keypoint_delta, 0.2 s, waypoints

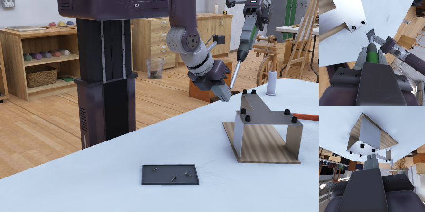R 186 276 912, 57 74 36, -70 21 68, 2. L 262 141 1023, -33 75 -57, -38 -66 -64, 32. Base. Camera 1231, 0 32 95, 100 -1 0

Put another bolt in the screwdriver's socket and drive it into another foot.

R504499504495503502502501496 L504500504504506507496493494
